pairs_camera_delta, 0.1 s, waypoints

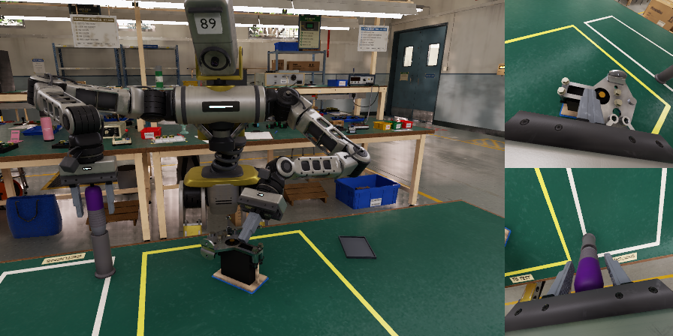R -364 97 765, 1 96 28, -96 8 -27, 56. L -19 162 772, -44 76 -48, -83 -14 54, 0. Base. Camera 1234, -1 -96 -28

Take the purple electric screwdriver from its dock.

R: position x=+0 y=+1 z=+0 rotation rx=+0.0 ry=-0.4 rz=-0.1 grip=-30 | L: position x=+1 y=+8 z=+3 rotation rx=+1.6 ry=+0.0 rz=-0.2 | base forward=+0 left=+0 turn_left=+0.0
